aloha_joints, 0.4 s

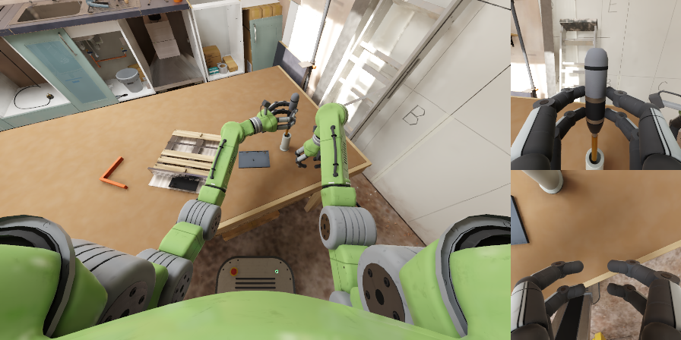R joints 3 -17 94 31 51 -135 139, 510 -224 850, 2 0 -100, -4 -100 0, 30, tips 18 -23 131, 18 23 131, -18 23 131, -18 -23 131. L joints -15 7 43 53 89 -55 35, 668 -142 985, 50 -87 -4, -87 -50 0, 23, tips 18 19 145, 18 -20 146, -18 -20 146, -18 19 145. Torso joints 624. Base. Head 0 58. Camera 103 -1 1456, 53 0 -85, 0 -100 0
[-0.259, 0.118, 0.756, 0.923, 1.556, -0.959, 0.605, 0.19, 0.018, 0.019, 0.145, 0.018, -0.020, 0.146, -0.018, -0.020, 0.146, -0.018, 0.019, 0.145, 0.060, -0.304, 1.635, 0.549, 0.884, -2.363, 2.434, 0.24, 0.018, -0.023, 0.131, 0.018, 0.023, 0.131, -0.018, 0.023, 0.131, -0.018, -0.023, 0.131, 0.624, 0.000, 0.000, 0.000, 0.000, 1.011]

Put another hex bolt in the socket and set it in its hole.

[-0.164, -0.035, 0.866, 1.055, 1.555, -1.051, 0.709, 0.07, 0.018, -0.012, 0.129, 0.018, 0.024, 0.118, -0.018, 0.025, 0.118, -0.018, -0.022, 0.120, 0.059, -0.306, 1.636, 0.551, 0.883, -2.363, 2.434, 0.24, 0.018, -0.022, 0.131, 0.018, 0.023, 0.130, -0.018, 0.023, 0.131, -0.018, -0.023, 0.130, 0.624, 0.000, 0.000, 0.000, 0.000, 1.011]
